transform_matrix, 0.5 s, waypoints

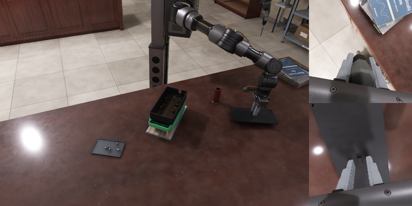R 577 -548 59, -4 -1 -100, -21 98 0, 24. L 619 181 331, 23 -4 -97, -14 -99 0, 29. Base. Camera 302 -1624 922, -21 74 -64, 96 27 0
right matrix: -0.976 -0.212 -0.039 0.577 -0.212 0.977 -0.009 -0.548 0.040 0.000 -0.999 0.059; gripper: 0.024
left matrix: 0.962 -0.142 0.232 0.619 -0.137 -0.990 -0.036 0.181 0.235 0.003 -0.972 0.331; gripper: 0.029
base: 0.000 0.000 0.000

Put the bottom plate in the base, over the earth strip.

right matrix: -0.977 -0.212 -0.035 0.576 -0.212 0.977 -0.008 -0.548 0.036 -0.001 -0.999 0.045
left matrix: 0.962 -0.142 0.233 0.618 -0.138 -0.990 -0.036 0.181 0.235 0.003 -0.972 0.333; gripper: 0.000
